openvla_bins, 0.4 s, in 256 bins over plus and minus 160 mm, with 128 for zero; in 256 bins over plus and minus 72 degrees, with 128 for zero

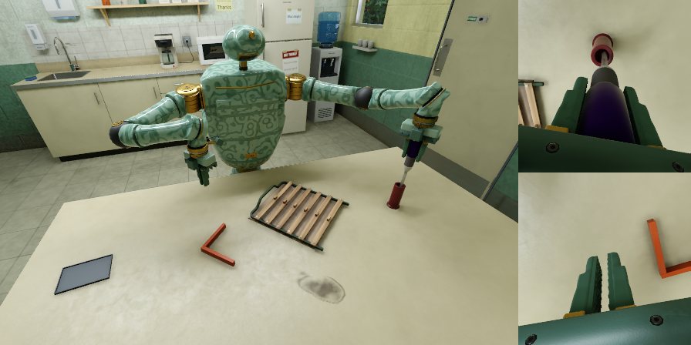R -199 33 901, 3 83 56, 81 30 -50, 9. L 541 -59 882, 4 83 56, 70 38 -61, 36. Base. Camera 692, -3 -83 -55

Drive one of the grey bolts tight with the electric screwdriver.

128 128 128 128 128 128 22 127 100 109 128 128 128 60 128 128 128
